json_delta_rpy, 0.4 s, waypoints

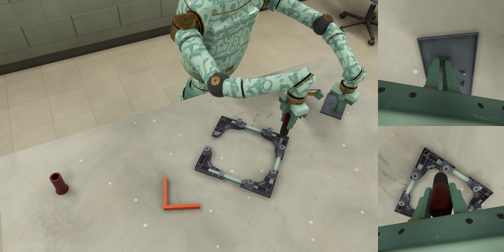R 626 -162 179, 0 -1 -100, 95 -31 0, 32. L 644 232 15, 0 0 -100, -100 -5 0, 8. Base. Camera 1024 -966 1086, -51 42 -75, 63 78 0

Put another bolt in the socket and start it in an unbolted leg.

{"right": {"position": {"x": 0.1, "y": -0.3, "z": -2.9}, "rotation": {"roll": -0.1, "pitch": 0.1, "yaw": 0.0}, "grip": 0.00}, "left": {"position": {"x": 0.1, "y": 0.3, "z": -1.1}, "grip": 0.00}, "base": {"forward": 0.0, "left": 0.1, "turn_left": 0.0}}
